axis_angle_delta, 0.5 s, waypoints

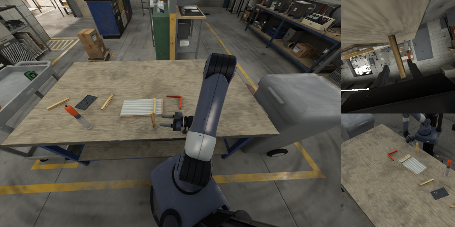R 390 0 91, 56 81 -15, -82 57 0, 51. Base. Camera 8 121 688, 55 -25 -80, -42 -91 0

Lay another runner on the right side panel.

position: -0.6 0.5 -0.2; rotation: 0.08 -0.04 -1.00 7.0
base: 0.0 0.0 0.0
